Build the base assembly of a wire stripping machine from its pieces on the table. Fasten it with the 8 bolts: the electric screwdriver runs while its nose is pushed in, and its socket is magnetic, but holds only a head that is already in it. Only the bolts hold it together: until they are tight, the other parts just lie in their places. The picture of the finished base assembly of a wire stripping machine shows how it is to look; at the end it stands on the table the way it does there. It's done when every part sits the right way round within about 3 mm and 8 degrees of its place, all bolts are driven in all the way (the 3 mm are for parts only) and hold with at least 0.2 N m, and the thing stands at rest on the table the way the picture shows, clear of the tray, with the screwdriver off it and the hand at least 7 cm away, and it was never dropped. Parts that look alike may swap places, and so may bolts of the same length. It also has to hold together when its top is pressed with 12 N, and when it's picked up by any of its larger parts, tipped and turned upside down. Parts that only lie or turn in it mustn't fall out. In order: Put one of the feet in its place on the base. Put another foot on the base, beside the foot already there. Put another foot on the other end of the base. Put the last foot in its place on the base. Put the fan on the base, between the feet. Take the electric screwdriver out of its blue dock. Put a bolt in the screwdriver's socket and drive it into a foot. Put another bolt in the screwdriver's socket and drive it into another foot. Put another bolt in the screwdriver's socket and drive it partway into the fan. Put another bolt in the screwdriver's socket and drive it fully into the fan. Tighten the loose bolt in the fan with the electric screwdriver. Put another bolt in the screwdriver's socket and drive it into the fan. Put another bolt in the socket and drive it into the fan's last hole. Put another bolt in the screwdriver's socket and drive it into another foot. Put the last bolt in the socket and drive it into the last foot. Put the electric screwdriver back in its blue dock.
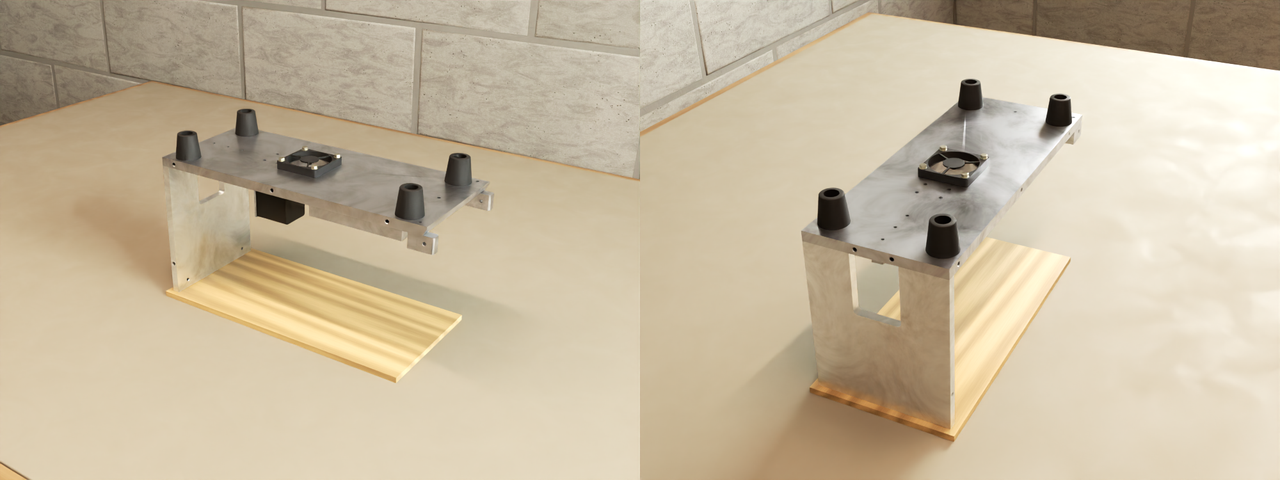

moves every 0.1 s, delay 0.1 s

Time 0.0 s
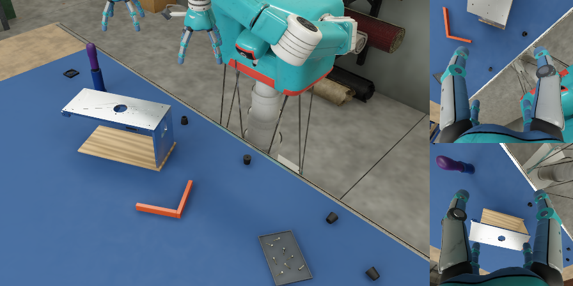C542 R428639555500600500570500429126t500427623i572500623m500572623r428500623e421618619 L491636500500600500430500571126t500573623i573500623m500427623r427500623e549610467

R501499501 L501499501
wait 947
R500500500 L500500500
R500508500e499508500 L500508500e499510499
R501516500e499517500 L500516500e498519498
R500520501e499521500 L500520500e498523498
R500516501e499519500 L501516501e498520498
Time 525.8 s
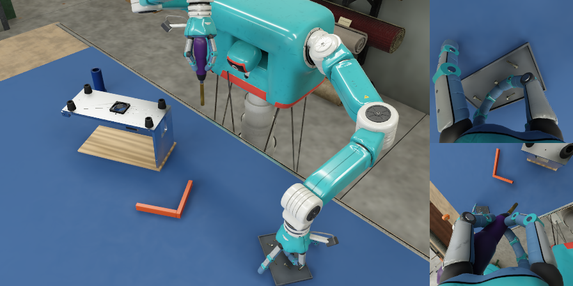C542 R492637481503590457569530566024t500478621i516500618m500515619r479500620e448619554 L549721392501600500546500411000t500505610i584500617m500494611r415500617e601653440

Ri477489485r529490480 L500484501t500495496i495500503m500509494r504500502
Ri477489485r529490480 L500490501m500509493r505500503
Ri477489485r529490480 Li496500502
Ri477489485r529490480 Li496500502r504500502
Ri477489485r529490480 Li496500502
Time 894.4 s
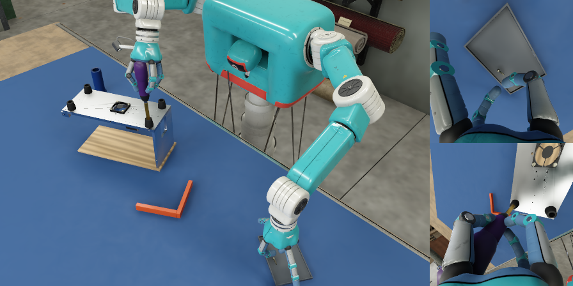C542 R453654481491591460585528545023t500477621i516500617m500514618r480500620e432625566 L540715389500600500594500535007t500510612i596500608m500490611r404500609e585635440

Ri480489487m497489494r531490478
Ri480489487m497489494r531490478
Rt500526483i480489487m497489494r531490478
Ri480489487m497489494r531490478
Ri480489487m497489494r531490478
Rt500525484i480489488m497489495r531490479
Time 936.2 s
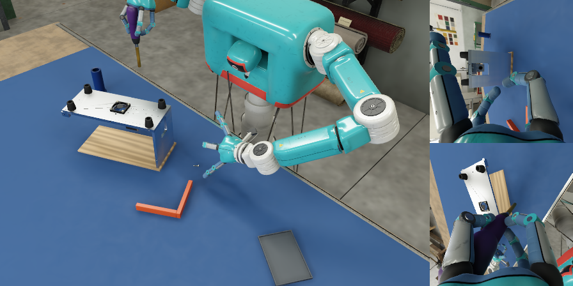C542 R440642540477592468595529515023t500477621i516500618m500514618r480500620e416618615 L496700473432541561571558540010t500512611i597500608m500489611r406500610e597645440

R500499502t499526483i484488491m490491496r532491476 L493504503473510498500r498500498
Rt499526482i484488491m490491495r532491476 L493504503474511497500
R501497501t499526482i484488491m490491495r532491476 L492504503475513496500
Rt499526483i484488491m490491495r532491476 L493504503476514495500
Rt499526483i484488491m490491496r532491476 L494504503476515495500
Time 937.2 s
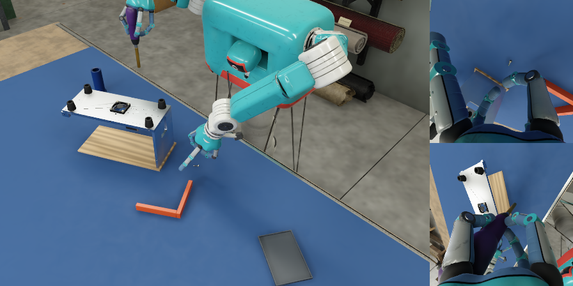C542 R439643541477592468595529515023t500477621i516500618m500514618r480500620e415618615 L489709476471591528572540444010t500512611i597500608m500489611r407500611e559613451

Rt499526483i484488491m490491496r532491476 L494506504482520490500r498500498
Rt499526483i484488491m490491496r532491476 L494507504484519490500
Rt499526482i484488491m490491495r532491476 L494507504486518490500
Rt499526482i484488491m490491495r532491476 L496507503489516491500r498500498
Rt499526482i484489491m490491495r532491476 L497507503491513492500
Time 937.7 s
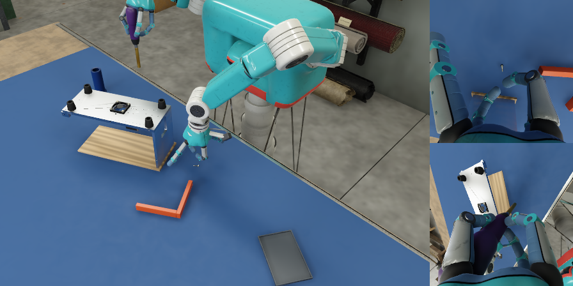C542 R439643541477592468595529515023t500477621i516500618m500514618r480500620e415618615 L486714477494600506550508414010t500512611i597500608m500489611r408500612e541611463

Rt499526483i484489491m490491496r532491476 L499506503494509495500r498500498
Rt499526483i484489491m490491496r532491476 L499504502496505497500r498500498
Rt499526483i484489491m490491496r532491476 L500502501
Rt499526482i484489491m490491495r532491476
Rt499526482i484489491m490491495r532491476 Lr496500497
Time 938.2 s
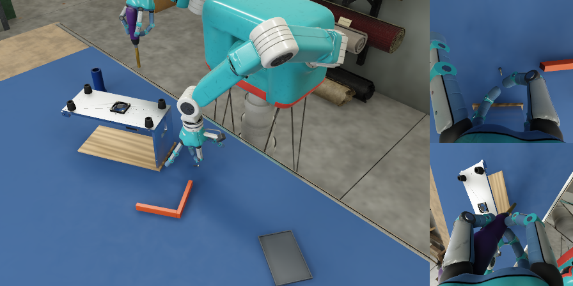C542 R439643541477592468595529515023t500477621i516500618m500514618r480500620e415618615 L485717477501600500543500410010t500512611i597500608m500489611r410500614e536612466

Rt499526482i484489491m490491495r532491476
Rt499526483i484489491m490491496r532491476
Rt499526483i484489491m490491496r532491476 Lr497500497
Rt499526483i484489491m490491496r532491476 Lr497500497
Rt499526482i484489491m490491495r532491476 Lr497500497
Rt499526482i484489491m490491495r532491476
Rt499526482i484489491m490491495r532491476
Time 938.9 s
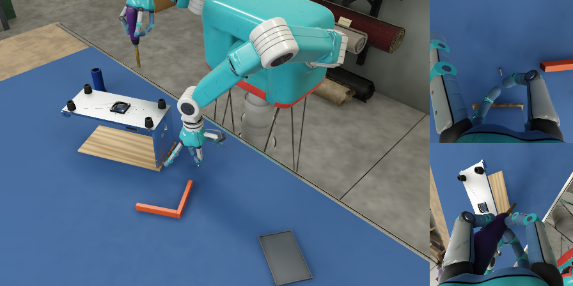C542 R439643541477592468595529515023t500477621i516500618m500514618r480500620e415618615 L485717477500600500543500410010t500512611i597500608m500489611r407500611e536612466

Rt499526483i484489491m490491496r532491476
Rt499526483i484489491m490491496r532490476
Rt499526483i484489491m491491496r532490476
Rt499526482i484489491m491491495r532490476
Rt499526482i484489491m491491495r532491476
Rt499526482i484489491m491491495r532490476
Rt499526483i484489491m491491495r532490476
Rt499526483i484489491m491491495r532490476
Rt499526482i484489491m491491495r532490476
Rt499526482i484489491m491491495r532490476
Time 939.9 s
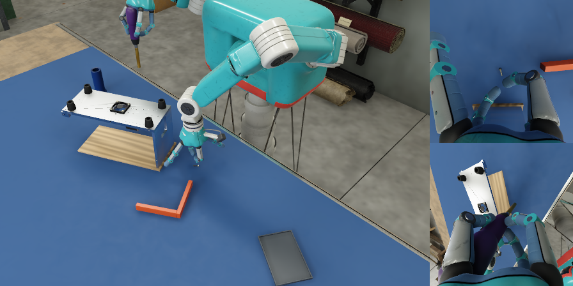C542 R439643541477592468595529515023t500477621i516500618m500514618r480500620e415618615 L485717477500600500543500410010t500512611i597500608m500489611r407500611e536612466

Rt499526482i484489490m491491495r532490476
Rt499526482i484489490m491491495r532490476
Rt499526483i484489491m491491496r532490476
Rt499526483i484489491m491491496r532490476
Rt499526482i484489491m491491495r532490476
Rt499526482i484489491m491491495r532490476
Rt499526482i484489491m491491495r532490476
Rt499526483i484489491m491491496r532490477
Rt499526483i484489491m491491496r532490477
Rt499526483i484489491m491491496r532490477
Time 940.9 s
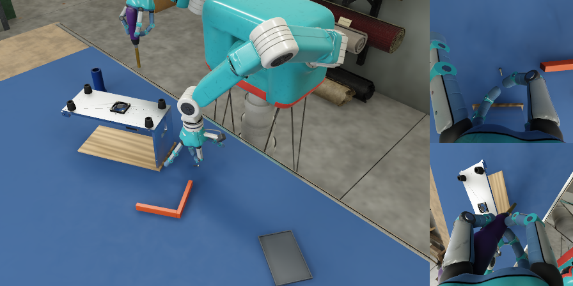C542 R439643541477592468595529515023t500477621i516500618m500514618r480500620e415618615 L485717477500600500543500410010t500512611i597500608m500489611r407500611e536612466

Rt499526482i484489491m491491495r532490476
Rt499526482i484489491m491491495r532490476
Rt499526483i484489491m491491496r532490477
Rt499526483i484489491m491491496r532490477
Rt499526483i483489491m491491496r532490477
Rt499526482i483489490m491491495r532490476
Rt499526482i483489490m491491495r532490476
Rt499526483i483489491m491491496r532490477
Rt499526483i483489491m491491496r532490477
Rt499526483i483489491m491491496r532490477
Rt499526482i483489490m491491495r532490476
Rt499526482i483489490m491491495r532490476
Rt499526483i483489491m491491496r532490477
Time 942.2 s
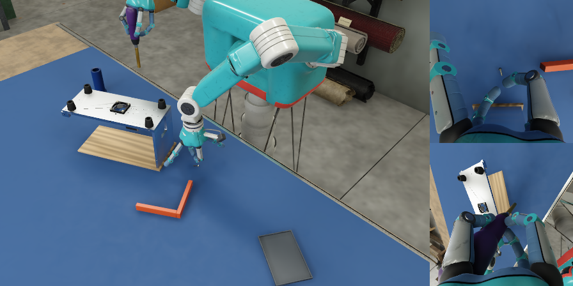C542 R439643541477592468595529515023t500477621i516500618m500514618r480500620e415618615 L485717477500600500543500410010t500512611i597500608m500489611r407500611e536612466

Rt499526483i483489491m491491496r532490477
Rt499526483i483489491m491491496r532490477
Rt499526482i483489490m491491495r532490476
Rt499526482i483489490m491491495r532490476
Rt499526482i483489490m491491495r532490476
Rt499526483i483489491m491491496r532490477
Rt499526483i483489491m491491496r531490477
Rt499526483i483489491m491491496r532490477
Rt499526482i483489490m491491495r532490476
Rt499526482i483489490m491491495r532490476
Rt499526482i483489490m491491495r532490476
Rt499526483i483489491m491491496r531490477
Rt499526483i483489491m491491496r531490477
Rt499526482i483489490m491491495r532490476 L501500501
Rt499526482i483489490m491491495r532490476 L501503500
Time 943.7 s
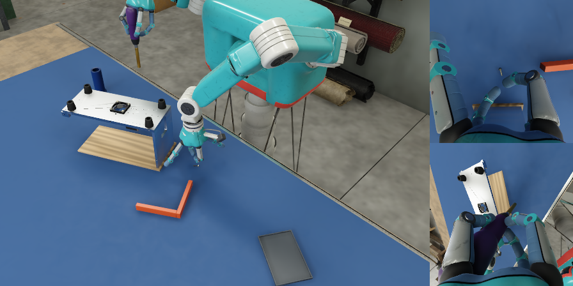C542 R439643541477592468595529515023t500477621i516500618m500514618r480500620e415618615 L485717477500600500543500410010t500512611i597500608m500489611r407500611e536612466

Rt499526482i483489490m491491495r532490476 L501507500
Rt499526483i483489491m491491496r531490477 L501510501
Rt499526483i483489491m491491496r531490477 L501511501
Rt499526482i483489490m491491495r532490476 L501511500
Rt499526482i483489490m492491495r532490476 L501510500
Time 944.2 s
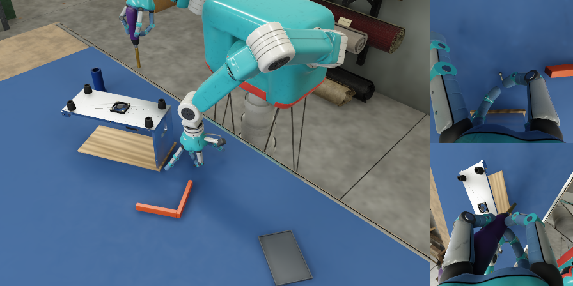C542 R439643541477592468595529515023t500477621i516500618m500514618r480500620e415618615 L486722477500600500543500410010t500512611i597500608m500489611r407500611e534616466

Rt499526482i483489490m492491495r532490476 L501509500
Rt499526482i483489490m492491495r531490477 L500507501
Rt499526482i483489490m492491495r531490477 L500505501
Rt499526482i483489490m492491495r532490476 L501502501
Rt499526482i483489490m492491495r532490476 L501501500r495500496
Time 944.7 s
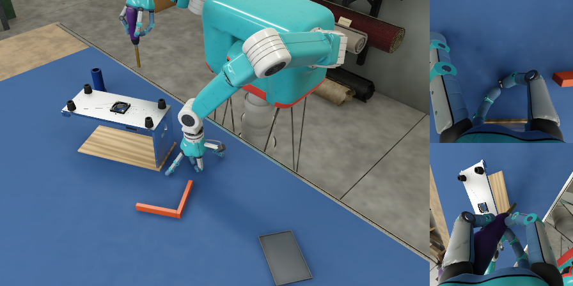C542 R439643541477592468595529515023t500477620i516500618m500514618r480500620e415618615 L486727477500600500543500410010t500512611i597500608m500489611r407500611e532619467

Rt499526483i483489491m492491496r532490477 Lr495500495
Rt499526482i483489490m492491495r531490477 Lr497500497
Rt499526482i483489490m492491495r532490477
Rt499526482i483489490m492491495r532490476
Rt499526482i483489490m492491495r532490476 Lr501500501
Rt499526482i483489490m492491495r531490477 Lt500501501m500499501
Rt499526482i483489490m492491495r531490477
Rt499526482i483489490m492491495r532490476
Rt499526482i483489490m492491495r532490476 Lt500501502m500499502
